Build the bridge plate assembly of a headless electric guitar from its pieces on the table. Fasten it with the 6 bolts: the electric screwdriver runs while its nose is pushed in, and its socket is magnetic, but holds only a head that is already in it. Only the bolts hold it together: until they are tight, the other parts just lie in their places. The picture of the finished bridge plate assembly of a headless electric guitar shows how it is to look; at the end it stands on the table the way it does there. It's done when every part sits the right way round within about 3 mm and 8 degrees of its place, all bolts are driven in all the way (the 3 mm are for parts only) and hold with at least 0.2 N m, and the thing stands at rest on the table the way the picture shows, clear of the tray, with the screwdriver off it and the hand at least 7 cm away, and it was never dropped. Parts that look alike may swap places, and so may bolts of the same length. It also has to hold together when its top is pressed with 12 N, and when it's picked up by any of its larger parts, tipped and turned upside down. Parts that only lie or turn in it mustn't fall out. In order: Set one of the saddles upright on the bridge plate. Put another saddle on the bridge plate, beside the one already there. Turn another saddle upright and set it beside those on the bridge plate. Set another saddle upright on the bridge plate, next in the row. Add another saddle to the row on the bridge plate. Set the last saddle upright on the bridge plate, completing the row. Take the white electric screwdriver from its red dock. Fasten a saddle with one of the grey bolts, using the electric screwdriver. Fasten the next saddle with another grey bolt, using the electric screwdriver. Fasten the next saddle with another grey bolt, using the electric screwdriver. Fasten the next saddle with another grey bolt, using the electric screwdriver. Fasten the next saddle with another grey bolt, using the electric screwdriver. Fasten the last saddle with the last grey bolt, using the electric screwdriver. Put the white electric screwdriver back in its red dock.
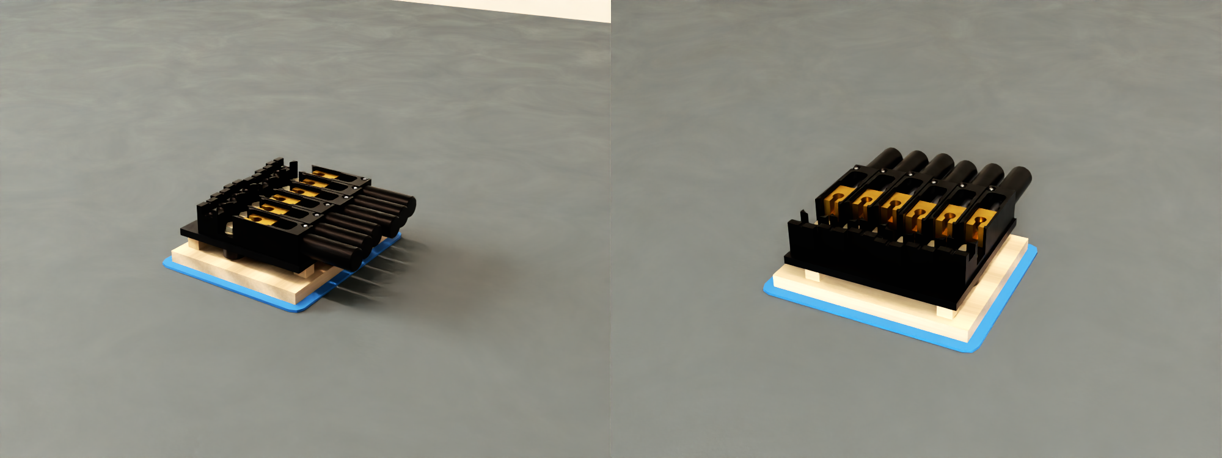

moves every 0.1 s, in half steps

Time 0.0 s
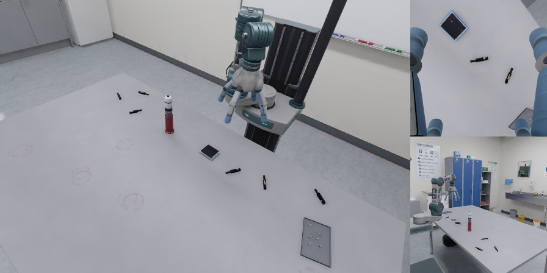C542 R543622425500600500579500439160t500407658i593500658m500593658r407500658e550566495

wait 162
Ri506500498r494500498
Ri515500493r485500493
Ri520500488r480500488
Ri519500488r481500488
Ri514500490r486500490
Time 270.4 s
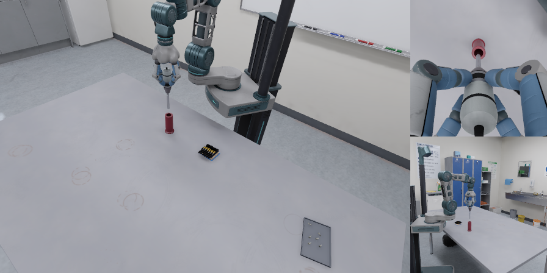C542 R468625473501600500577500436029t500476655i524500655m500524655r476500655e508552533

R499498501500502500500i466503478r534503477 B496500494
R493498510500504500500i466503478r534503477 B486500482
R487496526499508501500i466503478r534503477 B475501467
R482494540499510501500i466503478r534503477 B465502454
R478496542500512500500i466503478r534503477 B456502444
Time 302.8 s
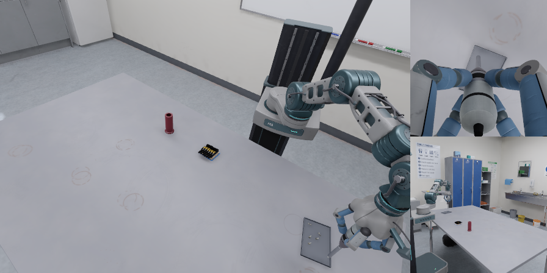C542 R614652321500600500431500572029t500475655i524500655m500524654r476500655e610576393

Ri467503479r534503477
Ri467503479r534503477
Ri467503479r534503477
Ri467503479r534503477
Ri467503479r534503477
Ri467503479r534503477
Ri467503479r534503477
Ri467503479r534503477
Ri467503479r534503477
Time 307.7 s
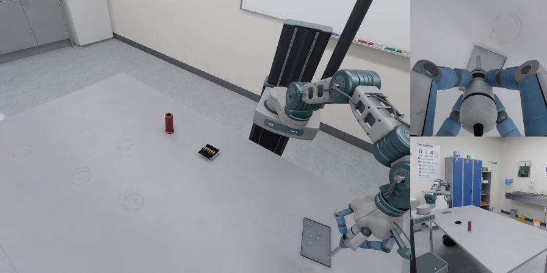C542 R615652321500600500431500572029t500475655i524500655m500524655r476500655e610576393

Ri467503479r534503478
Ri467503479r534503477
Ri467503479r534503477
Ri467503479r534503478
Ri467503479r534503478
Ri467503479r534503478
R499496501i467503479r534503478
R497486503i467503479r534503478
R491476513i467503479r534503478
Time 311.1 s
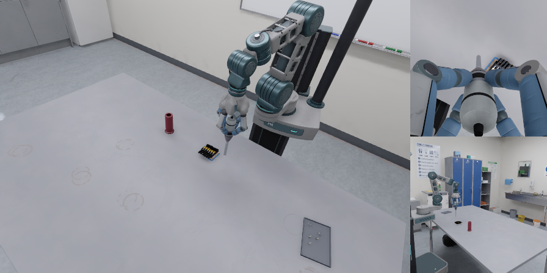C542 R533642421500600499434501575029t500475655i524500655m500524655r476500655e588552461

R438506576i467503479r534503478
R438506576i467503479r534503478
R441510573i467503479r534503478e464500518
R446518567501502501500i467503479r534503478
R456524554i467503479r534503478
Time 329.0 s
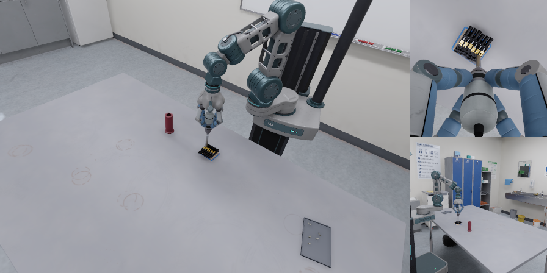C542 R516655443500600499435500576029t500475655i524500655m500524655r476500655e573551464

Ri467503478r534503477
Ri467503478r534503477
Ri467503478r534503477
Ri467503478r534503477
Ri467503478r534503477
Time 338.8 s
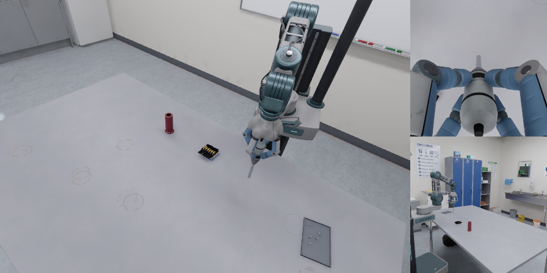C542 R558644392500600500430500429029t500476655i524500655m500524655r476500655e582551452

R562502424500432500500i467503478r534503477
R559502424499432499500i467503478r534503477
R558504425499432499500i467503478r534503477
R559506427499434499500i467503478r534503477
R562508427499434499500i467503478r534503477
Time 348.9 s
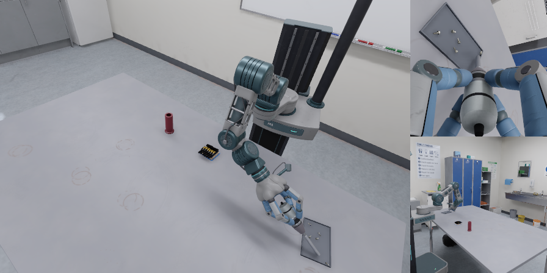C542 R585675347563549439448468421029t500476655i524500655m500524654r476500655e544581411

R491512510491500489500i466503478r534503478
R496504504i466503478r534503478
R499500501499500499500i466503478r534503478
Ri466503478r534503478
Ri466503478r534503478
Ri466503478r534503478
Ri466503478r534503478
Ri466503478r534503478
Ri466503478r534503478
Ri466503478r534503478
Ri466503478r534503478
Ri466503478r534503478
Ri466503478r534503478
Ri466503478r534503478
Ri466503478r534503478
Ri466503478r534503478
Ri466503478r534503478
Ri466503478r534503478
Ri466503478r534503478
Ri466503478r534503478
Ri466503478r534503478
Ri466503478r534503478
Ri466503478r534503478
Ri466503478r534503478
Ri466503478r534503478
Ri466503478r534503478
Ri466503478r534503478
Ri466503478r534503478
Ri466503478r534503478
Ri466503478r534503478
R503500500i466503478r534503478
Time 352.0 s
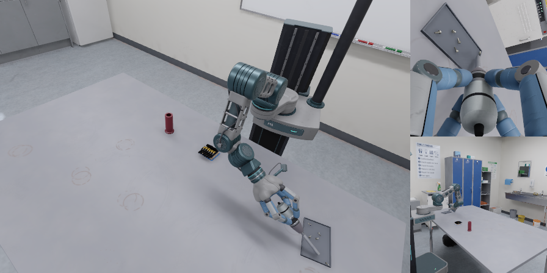C542 R585676348564545438447468422029t500476655i524500655m500524654r476500655e539587411

R506502497i466503478r534503478
R507502493i466503478m500467479r534503478
R507502493i466503478r534503478
R507500493i466503478r534503478
R507500493i466503478r534503478
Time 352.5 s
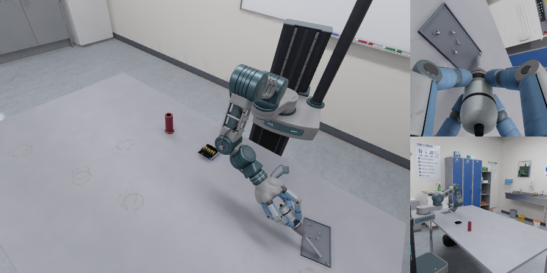C542 R586677346564545438447468422029t500476655i524500655m500524655r476500655e541588409

R507502493i466503478r534503478
R507502493i466503478r534503478
R507502493i466503478r534503478
R508502491i466503478r534503478
R507502493i466503478r534503478
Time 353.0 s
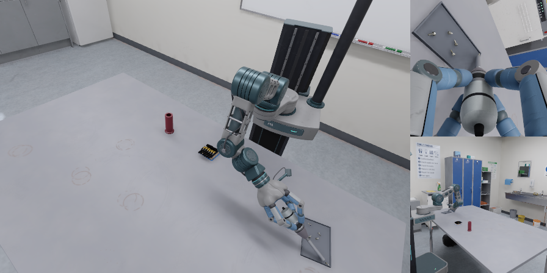C542 R588678344565545438447468422029t500476655i524500655m500524655r476500655e542589407

R505502494i466503478r534503478
R504500496i466503478r534503478
R504500496i466503478r534503478
R503500497i466503478r534503478
R503500497i466503478r534503478
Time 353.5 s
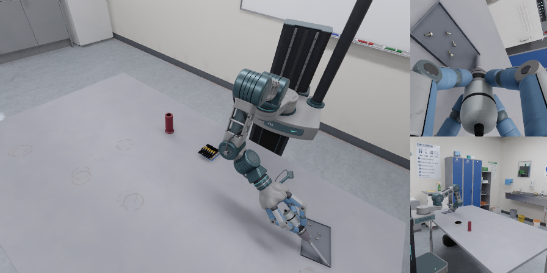C542 R590679342564545438447468422029t500476655i524500655m500524655r476500655e543589406

Ri466503478r534503478
R501500499i466503478r534503478
R501500499i466503478r534503478
R501500499i466503478r534503478
R501500499i466503478r534503478
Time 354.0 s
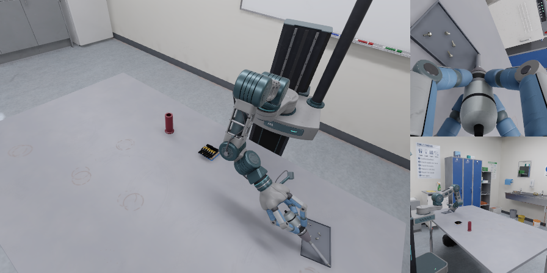C542 R590679342565545438447468422029t500476655i524500655m500524655r476500655e544590405

R500498500i466503478r534503478
Ri466503478r534503478
Ri466503478r534503478
Ri466503478r534503478
Ri466503478r534503478
Ri466503478r534503478
Ri466503478r534503478
Ri466503478r534503478
Ri466503478r534503478
Ri466503478r534503478
Ri466503478r534503478
R501500499i466503478r534503478
R500500497512510487500i466503478r534503477
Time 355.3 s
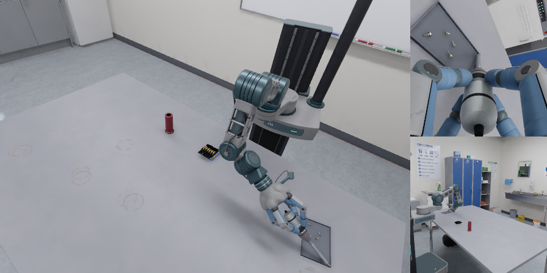C542 R590679342565545438447468422029t500476655i524500655m500524655r476500655e544590405

R500498497531524469500i466503478r534503477
R501498499545532457500i466503478r534503478
R501500499549534453500i466503478r534503478
R500500497549536453500i466503478r534503478
R500500497548536454500i466503478r534503477
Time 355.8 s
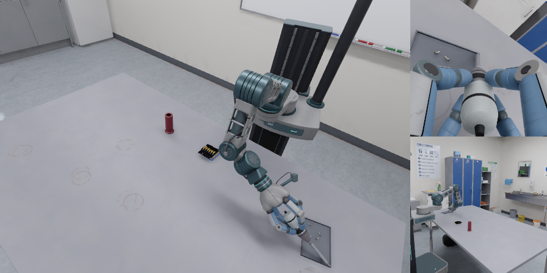C542 R590679342565545438427514434029t500476655i524500655m500524655r476500655e544590405

R501500499548534454500i466503477r534503477
R501500499548534451500i466503477m500467478r534503477
R501500499548536451500i466503478r534503477
R501500499548536454500i466503477r534503477
R503500500548536454500i466503477r534503477
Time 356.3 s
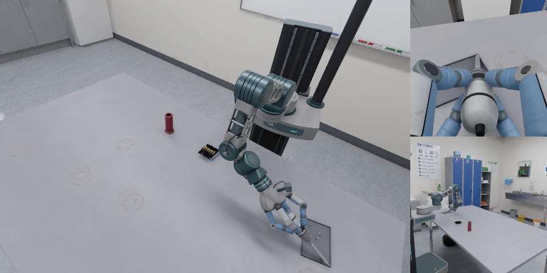C542 R590679341564545438433572482029t500476655i524500655m500524655r476500655e545590404

R501500499549536453500i466503477r534503477
R500500500549536453500t500519490i466503477r534503477
R500498500548534454500i466503477r534503477
R500498500548534454500i466503477r534503477
R499500499548536454500i466503477r534503477
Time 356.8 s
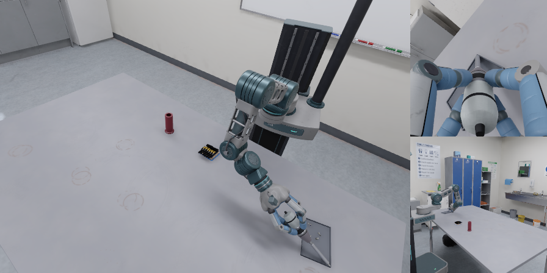C542 R590679341564545438468589531029t500476655i524500655m500524655r476500655e545590404

R500500500535526465500i466503477r534503477
R501496499515512484500i466503477r534503477
R501496499503504497500i466503477r534503477
R503496500i466503477r534503477
Ri466503477r534503477
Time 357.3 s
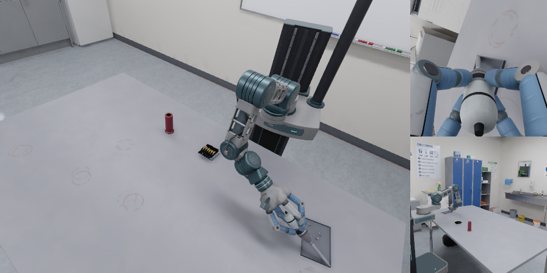C542 R590679341564545438492585553029t500476655i524500655m500524654r476500655e546589404

R501496499i466503477r534503477
R499494501i466503477r534503477
R495492506i466503477r534503477
R497476506506500508500i466503477r534503477
R507454498515496522500i466503477r534503477
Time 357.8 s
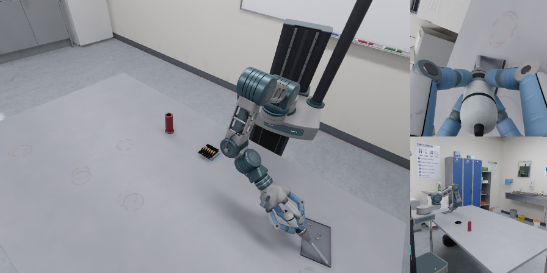C542 R589677342563548439490583554029t500476655i524500655m500524654r476500655e547585405

R523442486521492533500i466503477r534503477
R532442477523492537500i466503477r534503477
R534444472526492540500i466503477r534503477
R535444467526492540500i466503477r534503477
R541448464526490540500i466503477r534503477
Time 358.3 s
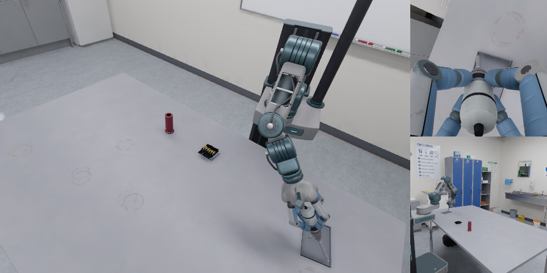C542 R597663337546577457460562568029t500476655i524500655m500524654r476500655e576563412

R542454463527490539500i466503477r534503477
R545458460527490539500i466503477r534503477
R545462457529490540500i466503477r534503477
R546468456530490538500i466503477r534503477
R549474456530490536500i466503477r534503477
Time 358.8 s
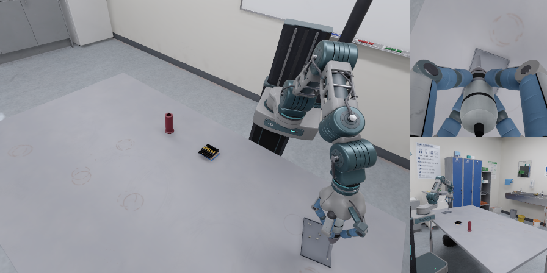C542 R607654327518597483437524574029t500476655i524500655m500524654r476500655e597565404

R545480460525490532500i466503477r534503477
R537486469521492525500i466503477r534503477
R525492482513496515500i466503477r534503477
Ri466503477r534503477
R503498500i466503477r534503477
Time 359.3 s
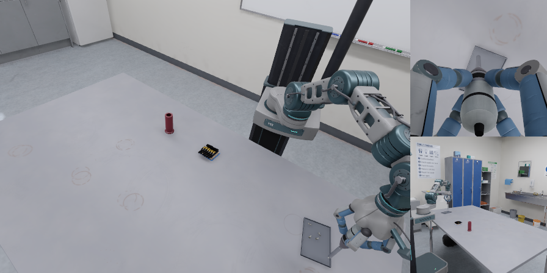C542 R615651321500600500431500572029t500476655i524500655m500524654r476500655e609576392

Ri466503477r534503477
Ri466503477r534503477
Ri466503477r534503477
Ri466503477r534503477
Ri466503477r534503477
Ri466503477r534503477
Ri466503477r534503477
Ri466503477r534503477
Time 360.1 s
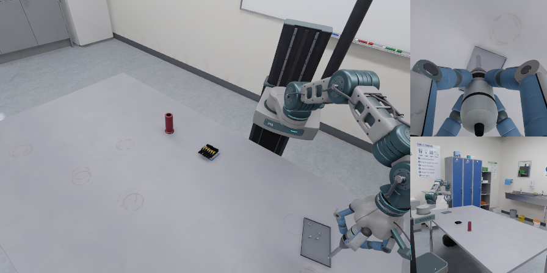C542 R614651321500600500431500572029t500476655i524500655m500524654r476500655e609576392

Ri466503477r534503477
Ri466503477r534503477
Ri466503477r534503477
Ri466503477r534503477
Ri466503477r534503477
Ri466503477r534503477
Ri466503477r534503477
Ri466503477r534503477
Ri466503477r534503477
Ri466503477r534503477
Ri466503477r534503477
Ri466503477r534503477
Ri466503477r534503477
Ri466503477r534503477
Ri466503477r534503477
Ri466503477r534503477
Ri466503477r534503478
Ri466503477r534503478
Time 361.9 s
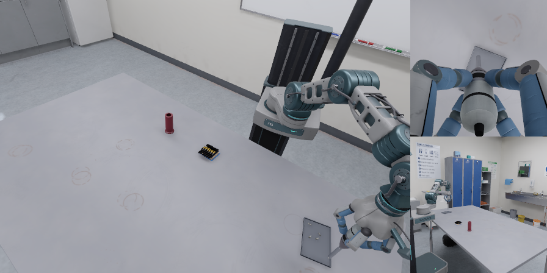C542 R614651321500600500431500572029t500476655i524500655m500524654r476500655e609576392

Ri466503477r534503478
Ri466503477r534503477
Ri466503477r534503477
Ri466503477r534503477
R500492503i466503477r534503478
R497482506i466503477r534503478
R484474520i466503477r534503477
R462474547i466503477r534503477
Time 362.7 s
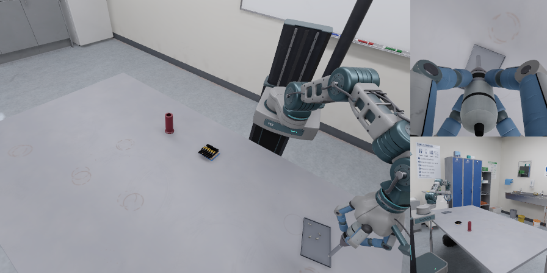C542 R613649323500600500431500572029t500476655i524500655m500524654r476500655e609574394

R445476569500498500500i466503477r534503477
R441478579i466503477r534503477
R438480579i466503477r534503477
R438484579i466503477r534503477
R437484580i466503477m500467479r534503477
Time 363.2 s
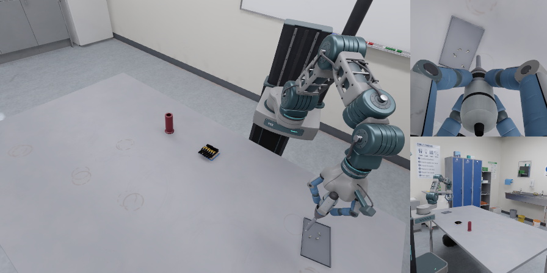C542 R598644342500600499430501572029t500476655i524500655m500524654r476500655e600559412

R438484579i466503477r534503477
R438484576i466503477r534503477
R437486578t500519491i466503477r534503477
R435488579i466503477r534503477e472484566
R438488579i466503477r534503478
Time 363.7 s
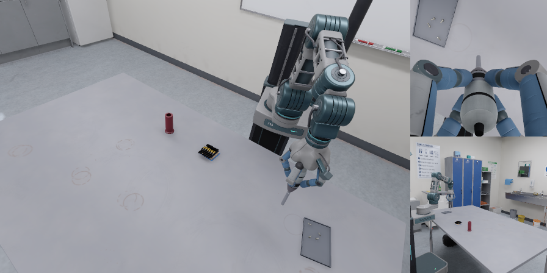C542 R581641363500600499430501572029t500476655i524500655m500523654r476500655e593552431

R438488579503498500500i466503477r534503478
R438490579i466503477r534503477
R437494578i466503477r534503477
R437496578i466503477r534503477
R437496578i465503477r534503477
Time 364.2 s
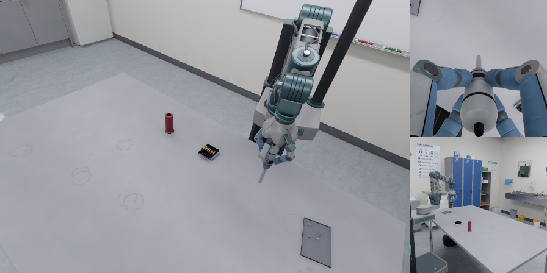C542 R564640384500600499430501571029t500476655i524500655m500523654r476500655e590551448

R437498578i465503477r534503477
R437500578i466503477r534503477
R437502580i466503477r534503477
R438502579i465503477r534503477e489504544
R438504579i465503477r534503477
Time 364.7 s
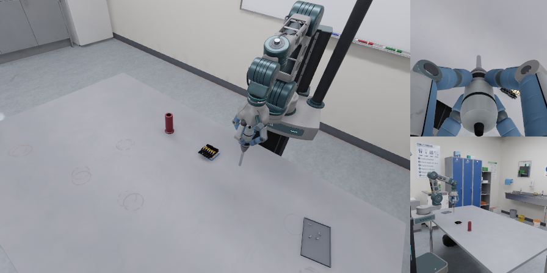C542 R549640403500600499429501571029t500476655i524500655m500523654r476500655e588552461

R438506579i465503477r534503477
R438508579i465503477r534503477
R438508576501498501500i465503477r534503477
R438508576i465503477r534503477
R440506578i465503477r534503477
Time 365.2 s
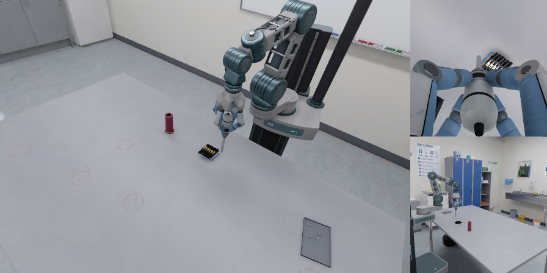C542 R530643426500600500429500570029t500476655i524500655m500523654r476500655e584552467

R440506578i465503477r534503477
R446516567i465503477r534503477
R460530550i465503477r534503477
R479536529t500519490i465503477r534503477
R492530512i465503477r534503477
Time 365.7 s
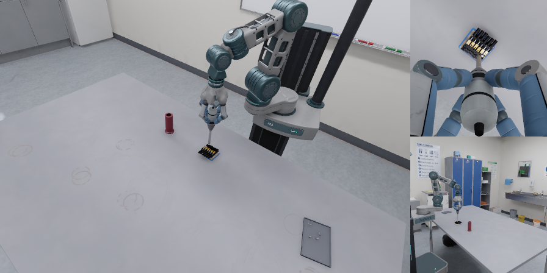C542 R518649442500600500429501570029t500476655i524500655m500523654r476500655e576551469

R500518503i465503477r534503477
Ri465503476r534503477
Ri465503476r534503477
Ri465503476r534503477
Ri465503476r534503477
Ri465503476r534503477
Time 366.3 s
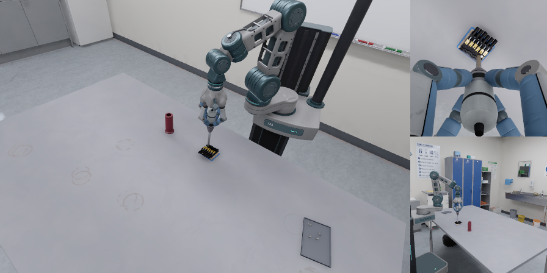C542 R518652442500600500429500570029t500476655i524500655m500523654r476500655e575551468

Ri465503476r534503477
Ri465503476r534503477
Ri465503476r534503477
Ri465503476r534503477
Ri465503476r534503477
Ri465503476r534503477
Ri465503476r534503477
Ri465503476r534503477
Ri465503476r534503477
Ri465503476r534503477
Ri465503476r534503477
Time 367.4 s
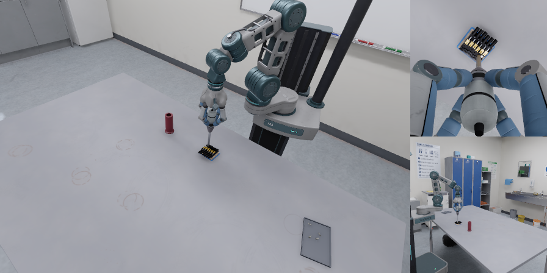C542 R518652442500600500429500570029t500476655i524500655m500523654r476500655e575551469

Ri465503476r534503477
Ri465503476r534503477
Ri465503476r534503477
Ri465503476r534503477
Ri465503476r534503477
Ri465503476r534503477
R500500500i465503476r534503477
R501504499i465503476r534503477
R501506499i465503476r534503477
R501506499i465503476r534503477
R500506500i465503476r534503477
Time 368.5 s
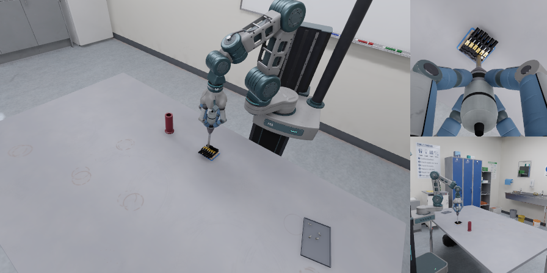C542 R518653442500600500429500570029t500476655i524500655m500523654r476500655e574551468

R500504500i465503476r534503477
Ri465503476r534503477
R500500500i465503476r534503477
R500502500i465503476r534503477
R500504500i465503476r534503477
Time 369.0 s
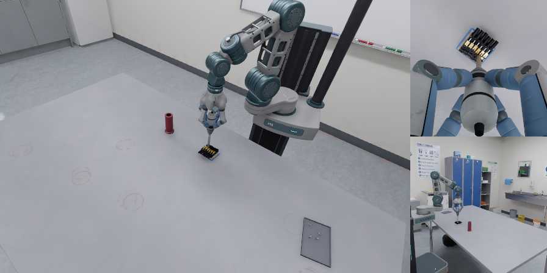C542 R518655442500600500429500570029t500476655i524500655m500523654r476500655e574551468

Ri465503476r534503477
R501502501i465503476r534503477
R500504500i465503476r534503477
R500498500i465503476r534503477
Ri465503476r534503477
